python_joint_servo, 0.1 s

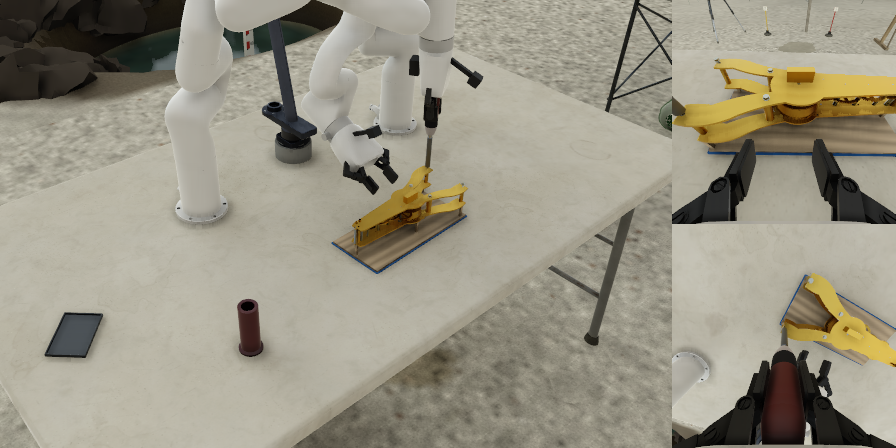R joints 36 14 24 98 -7 67 32, 362 132 247, 3 3 -100, 50 -87 -1, 30. L joints 38 15 39 148 -93 69 157, 320 19 73, 88 5 -46, 6 -100 0, 60. Camera 1324 -1012 1020, -60 53 -60, 65 76 2
right.servo_j([0.621, 0.250, 0.422, 1.707, -0.128, 1.164, 0.554])
right.gripper.move(0.030)
left.servo_j([0.662, 0.258, 0.675, 2.588, -1.622, 1.203, 2.736])
left.gripper.move(0.060)

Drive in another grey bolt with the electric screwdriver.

right.servo_j([0.624, 0.261, 0.421, 1.715, -0.133, 1.166, 0.559])
right.gripper.move(0.000)
